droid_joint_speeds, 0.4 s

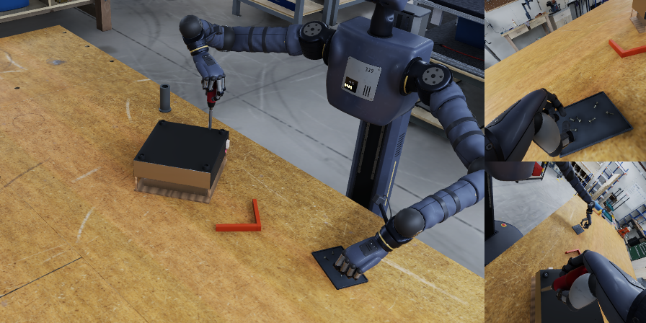R joints 61 67 -37 98 112 -97 -53, 458 -331 245, 1 -4 -100, 7 100 -4, 21, tips 14 27 124, 23 62 125, 6 63 125, -10 43 56, -22 42 51. L joints 52 56 -57 76 94 -51 -12, 604 327 29, -11 -26 -96, -92 39 0, 3, tips 18 -34 106, 18 -60 108, 6 -43 74, -10 -40 66, -21 -39 60. Torso joints 622. Base. Camera 1741 875 1152, -64 -53 -55, -67 74 6

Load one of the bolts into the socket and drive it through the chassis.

[-0.02, 0.00, 0.00, -0.01, -0.01, 0.02, -0.02, 0.95, 0.000, 0.000, 0.000, 0.000, 0.000, 0.000, 0.000, 0.000, 0.000, 0.000, 0.000, 0.000, 0.000, 0.000, 0.000, 0.00, -0.01, 0.00, -0.01, 0.00, 0.00, 0.00, 0.97, 0.000, 0.000, 0.000, 0.000, 0.000, 0.000, 0.000, 0.000, 0.000, 0.000, 0.000, 0.000, 0.000, 0.000, 0.000, 0.000, 0.000, 0.000, 0.000]
